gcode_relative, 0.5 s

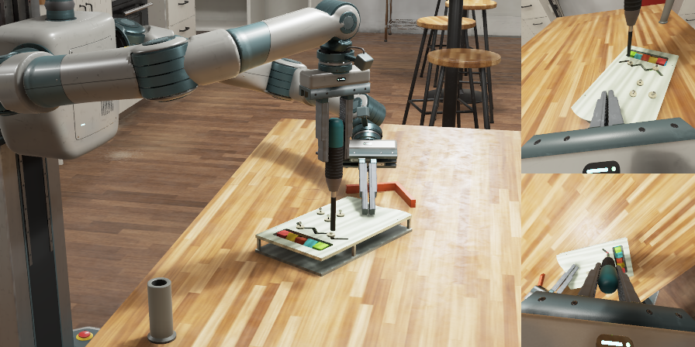R 720 -119 217, 0 0 -100, -71 -70 0, 35. L 760 30 55, 22 -76 -61, -96 -27 0, 4. Base. Camera 1136 -1682 720, -32 89 -32, 94 34 -1

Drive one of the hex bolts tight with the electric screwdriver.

T1 G91 G1 X1.0 Y0.6 Z-14.3 A0.0 B0.0 C0.0 S0.0
T2 G91 G1 X0.0 Y0.0 Z0.0 A0.0 B0.0 C0.0 S6.8
